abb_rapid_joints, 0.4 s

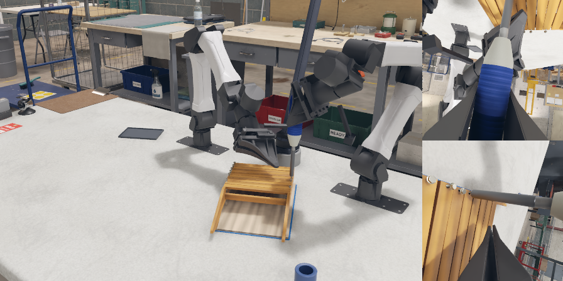R joints 67 -3 138 -13 103 88, 222 100 106, 53 68 -51, 17 50 85, 3. L joints 17 -37 119 67 35 -56, 194 134 223, 4 -87 -49, 100 2 3, 37. Camera 1151 657 618, -71 -59 -38, -64 77 -2
T_ROB_R: MoveAbsJ [67.4,-3.5,138.4,-13.4,103.2,88.2], vmax, fine, tool0;
T_ROB_R: g_MoveTo 2.5;
T_ROB_L: MoveAbsJ [17.5,-37.0,119.1,67.1,35.1,-56.0], vmax, fine, tool0;
T_ROB_L: g_MoveTo 37.2;

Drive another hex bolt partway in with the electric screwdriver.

T_ROB_L: MoveAbsJ [17.5,-36.7,119.1,67.1,35.3,-56.0], vmax, fine, tool0;
T_ROB_L: g_MoveTo 27.2;
